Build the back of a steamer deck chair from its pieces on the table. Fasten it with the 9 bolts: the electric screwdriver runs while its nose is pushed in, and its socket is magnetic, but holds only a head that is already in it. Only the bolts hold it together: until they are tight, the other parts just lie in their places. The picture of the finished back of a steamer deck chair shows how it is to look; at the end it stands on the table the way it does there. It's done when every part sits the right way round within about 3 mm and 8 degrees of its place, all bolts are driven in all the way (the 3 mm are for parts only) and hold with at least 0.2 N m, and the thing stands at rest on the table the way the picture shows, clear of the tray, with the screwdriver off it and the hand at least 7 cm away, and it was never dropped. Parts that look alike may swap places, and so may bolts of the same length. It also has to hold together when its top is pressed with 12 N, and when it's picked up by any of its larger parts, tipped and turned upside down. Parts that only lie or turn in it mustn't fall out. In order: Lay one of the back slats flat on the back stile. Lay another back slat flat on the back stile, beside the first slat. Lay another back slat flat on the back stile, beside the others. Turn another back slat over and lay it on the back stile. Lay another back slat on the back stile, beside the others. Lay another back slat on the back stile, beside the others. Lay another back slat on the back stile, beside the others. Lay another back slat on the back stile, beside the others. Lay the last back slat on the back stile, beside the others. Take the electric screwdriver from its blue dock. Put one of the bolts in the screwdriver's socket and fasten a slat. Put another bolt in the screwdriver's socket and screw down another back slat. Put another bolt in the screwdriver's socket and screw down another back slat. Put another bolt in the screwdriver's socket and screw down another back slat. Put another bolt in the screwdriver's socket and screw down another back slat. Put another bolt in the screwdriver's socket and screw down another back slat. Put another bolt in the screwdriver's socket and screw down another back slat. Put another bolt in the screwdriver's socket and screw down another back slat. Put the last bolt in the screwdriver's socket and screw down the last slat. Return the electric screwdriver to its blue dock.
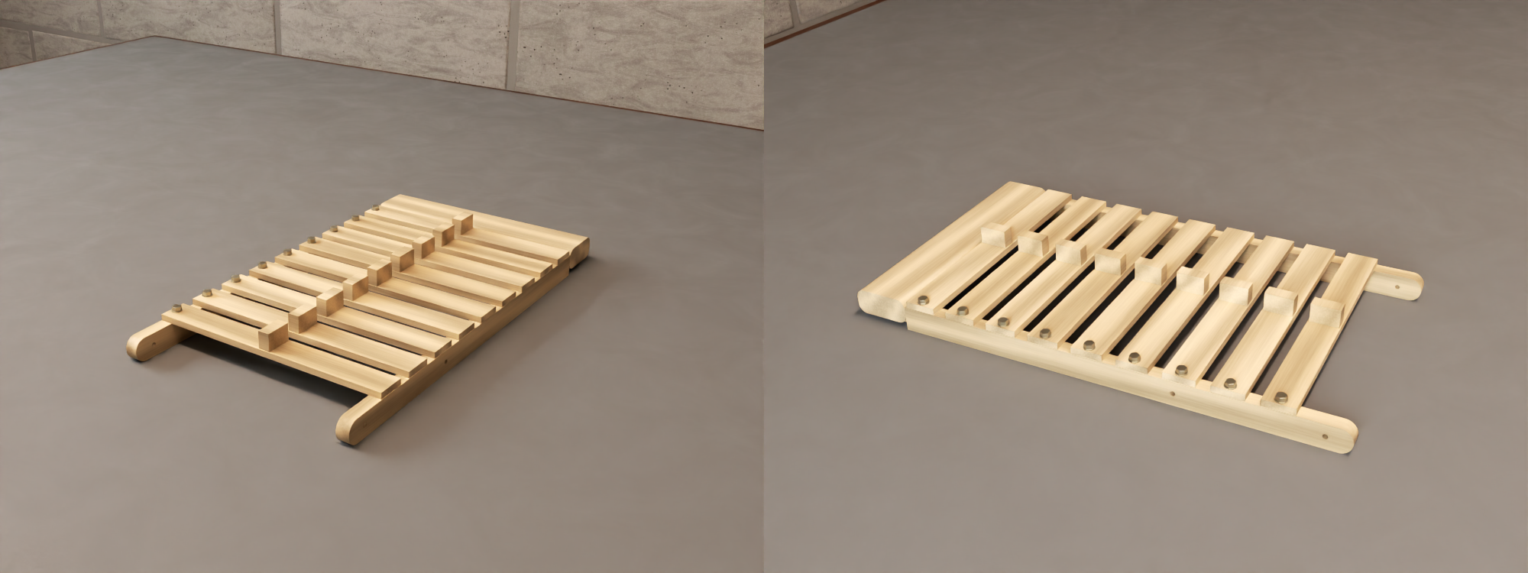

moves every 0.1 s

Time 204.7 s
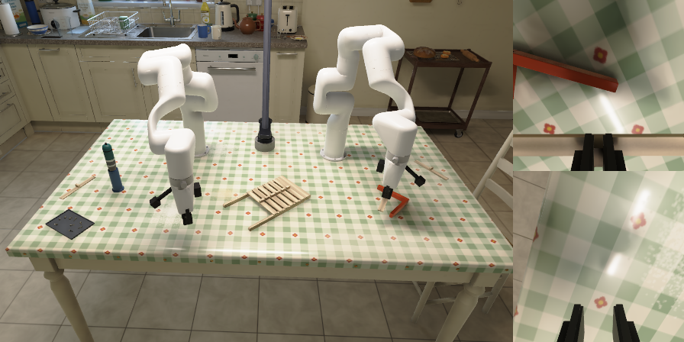C534 R437698478500600501470499596024e424593574 L617697507500600501446501416006e596579593

R450497490499508500503 L451497489499522500500
R451498495499508500503 L451497492499521500500
R451499500500508500503 L447498494500521500500
R449499505500509500495 L449498496500520500500
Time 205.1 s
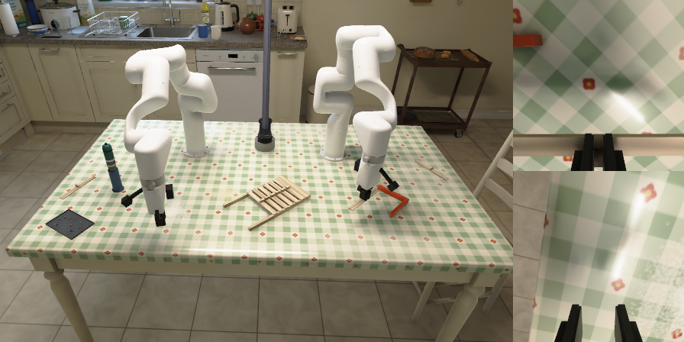C534 R415697477499600500482500598027e418593574 L596696504501600500422501437006e593578594

R450498507500508500496 L450498499500521501500
R449499509500508500500 L448498502500522501500
R447499508500509500506 L448499505500522500500
R449499507500509500500 L448499508500522500500
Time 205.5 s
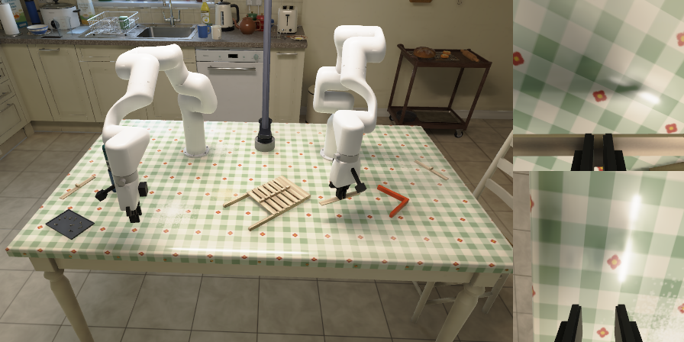C534 R393697481500600500495500600027e413593576 L574695506501600500406500465006e590578594

R451500508500508500500 L450499510500522500500
R450500511500508500500 L450498512500523500500
R450499514500509500500e484501505 L450498513500524500500
R453499518500509500500 L450498514500525500500
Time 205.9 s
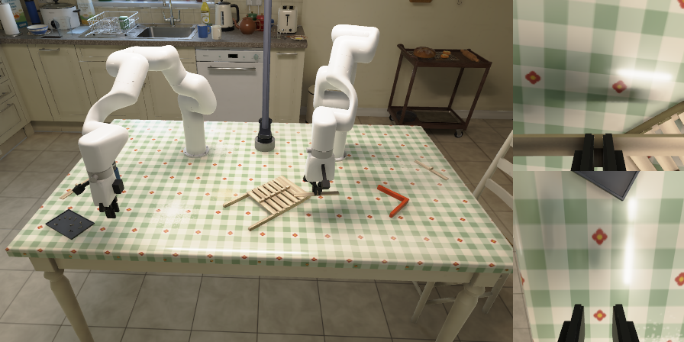C534 R372696486500600500508500600023e407593578 L552694511501600499400501500006e587578595

R455499522500508500500 L449498514501526500500
R457498527500507500500 L450498510501525500500
R459498530500507500500 L451497503500524501500
R461499534500508500500 L449498500500525501500
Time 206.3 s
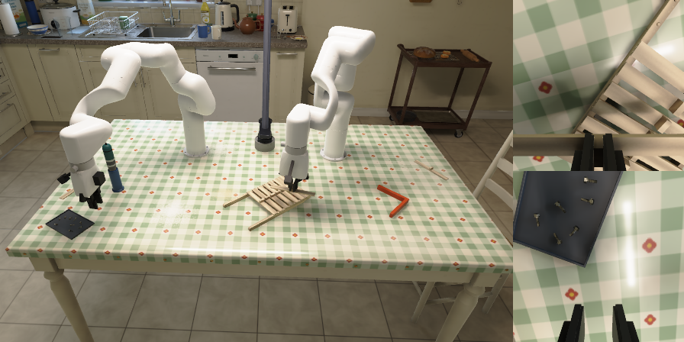C534 R354696499500600500519500598023e403592582 L531693515500600500407500537006e583580592

R465500537500507500500 L449499497500525500500
R467499539500506500500 L448499495500525500500
R467499541500506500500 L449499495500524500500
R469499541500506500500 L456502496499522500500
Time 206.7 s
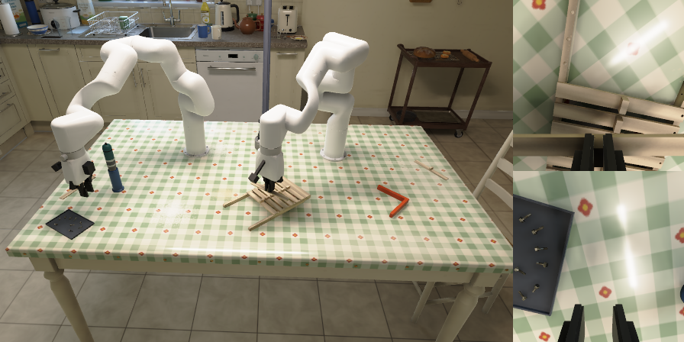C534 R340696516500600500528500596023e401589589 L509693514501600500426501567006e576584583

R470499540500506500500 L463505497499518501500
R469500540500506500500 L473510498500513501500
R468500541500507500500 L483513498500508500500
R469498540500507500500 L493513499
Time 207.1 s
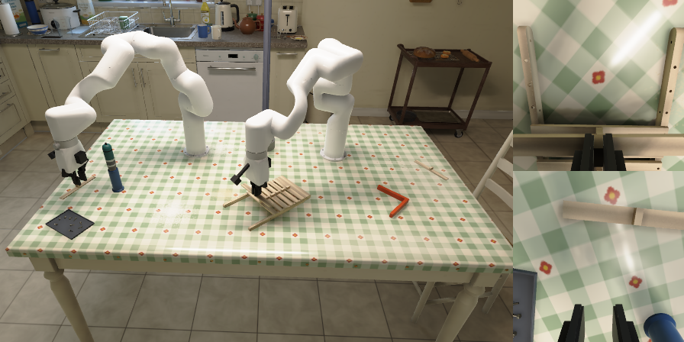C534 R327695533500600500537500593023e400587594 L499698513501600500439500579006e571589576

R472499538500506500500 L498509500
R473503536500505500500 L500504499
R477506529500505500500
R485512520
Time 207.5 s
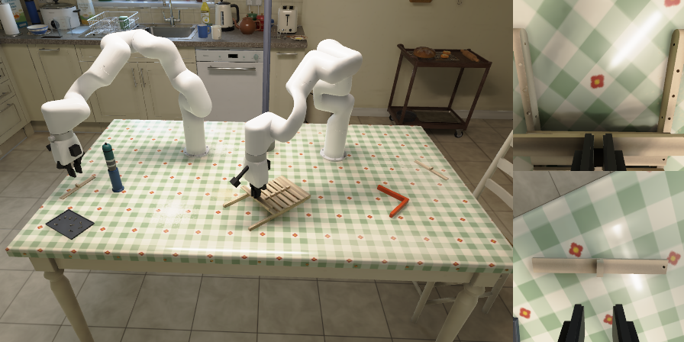C534 R317697548500600500544500590023e397587597 L499699513501600500439501579006e570590575

R489514513500502500500
R495513505
R498509501e494503501
hold
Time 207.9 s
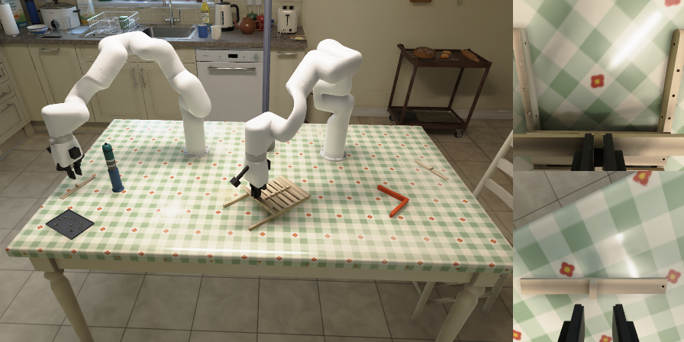C534 R315702550500600500545500589023e394589597 L499699513501600500439501579006e570590575

hold
hold
hold
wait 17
L500505500500501500500
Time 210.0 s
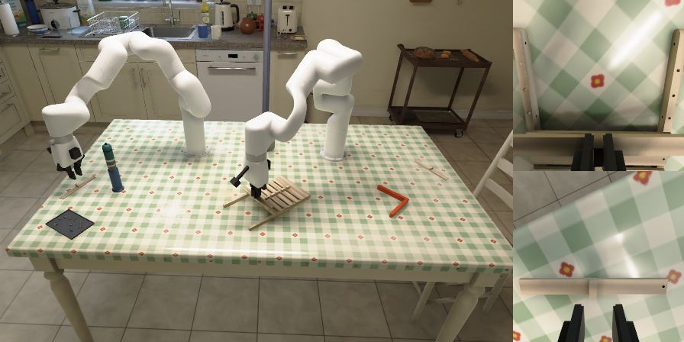C534 R315702550500600500545500589023e394589597 L499699513501600500439501579006e570590575

L499512500
L499517500501501500500
L499516499
L500513499500500501500
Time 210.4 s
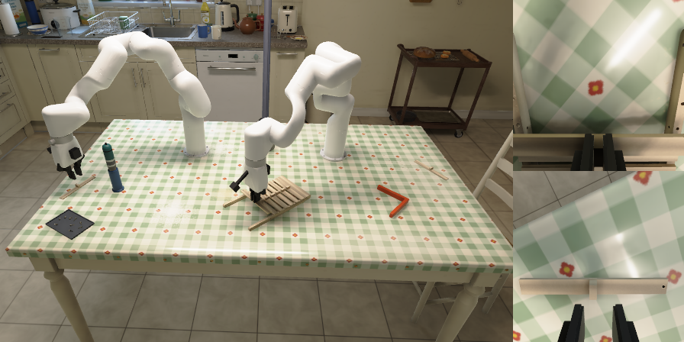C534 R315702550500600500545500589023e394589597 L498705513501600501440500580006e568592573

L500510500
L500507500
L500506500
hold
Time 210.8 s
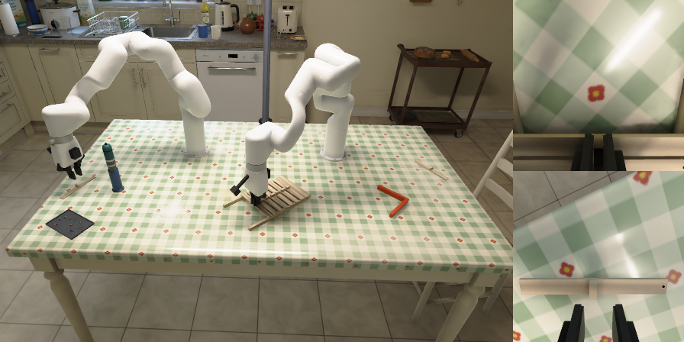C534 R315702550500600500545500589023e394589597 L498709513500600501440499580006e568593571

hold
hold
L500500500
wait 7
L500500501
L501500501
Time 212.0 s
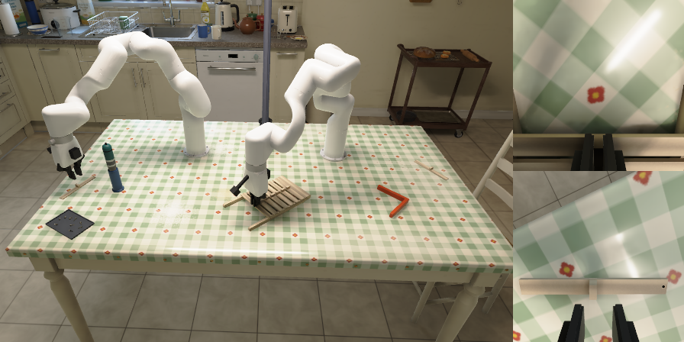C534 R315702550500600500545500589023e394589597 L498709513500600500440499580006e568593571

L501500501
hold
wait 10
L499500499
hold
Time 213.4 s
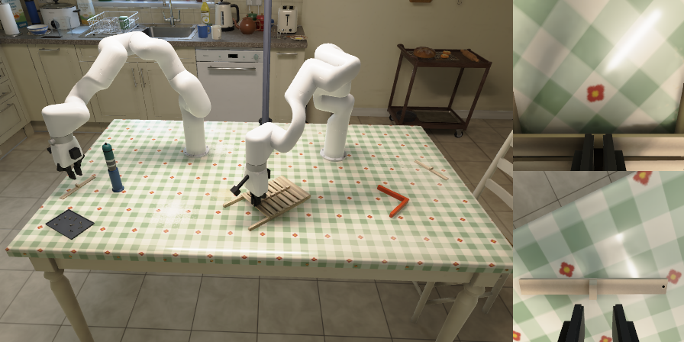C534 R315702550500600500545500589023e394589597 L498709513500600500440499580006e568593571

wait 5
L500501500
L500502500500500500515
L500501500500500500513
L500501500
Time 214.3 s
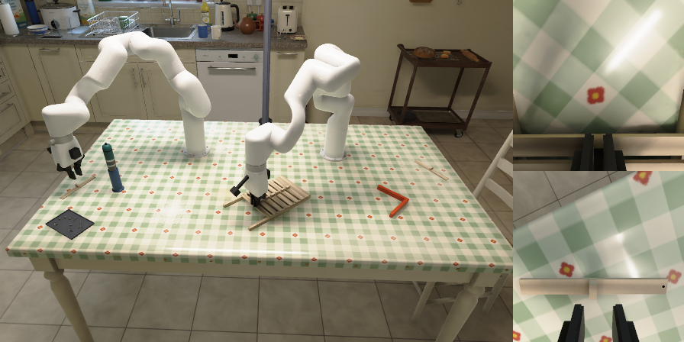C534 R315702550500600500545500589023e394589597 L498709513500600500440500580009e567593571

hold
hold
hold
L500498500
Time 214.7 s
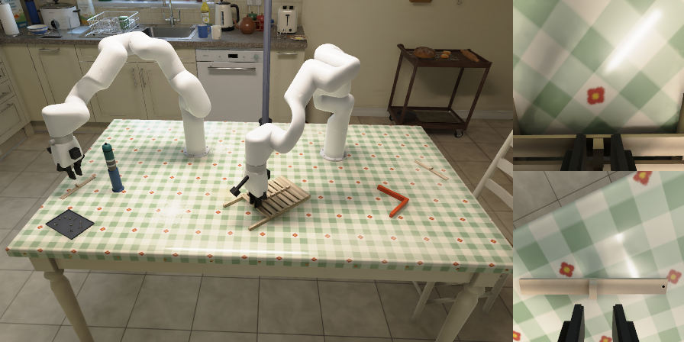C534 R315702550500600500545500589023e394589597 L498709513500600500440500580020e567593571

L500494500
L500489500
L500484500
L500481500
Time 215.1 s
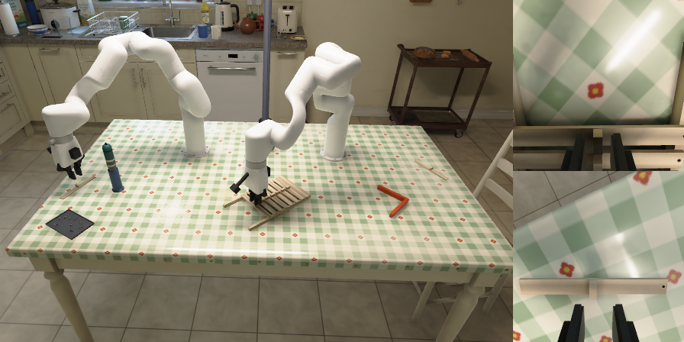C534 R315702550500600500545500589023e394589597 L498705513500600500440500580020e569592573

L500483500
L500487500
L500492500
L500494499
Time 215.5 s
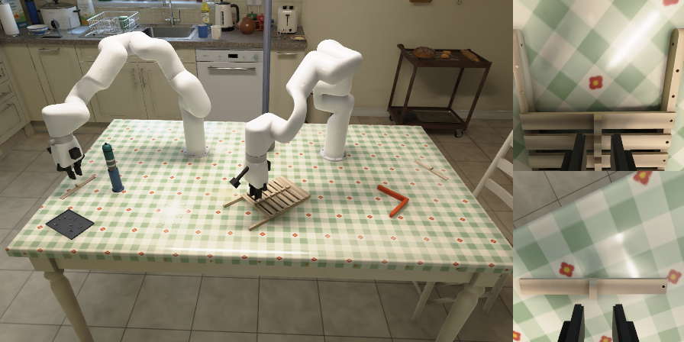C534 R315702550500600500545500589023e394589597 L498699513500600500440500580020e570590575

hold
hold
hold
hold
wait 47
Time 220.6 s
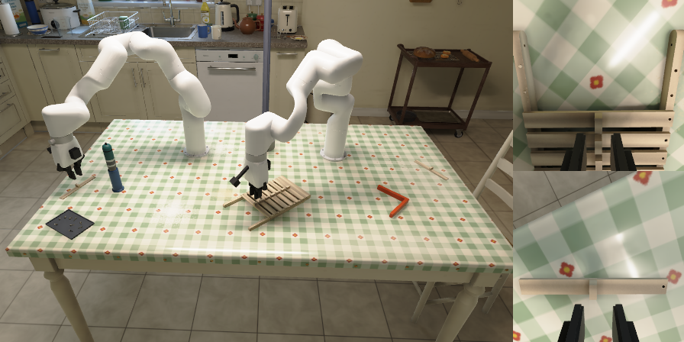C534 R315702550500600500545500589023e394589597 L498699513500600500440500580020e570590575

R499504499
R498511498
R498517498
R498518498
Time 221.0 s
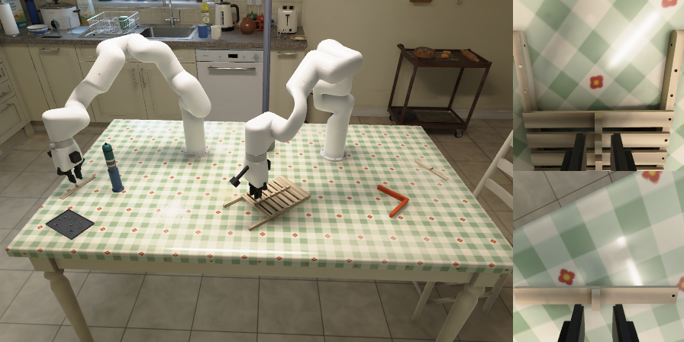C534 R314707549500600500545500589023e392590596 L498699513500600500440500580020e570590575

R498516498500499501500
R499514499
R500511500500500500495
R500509501
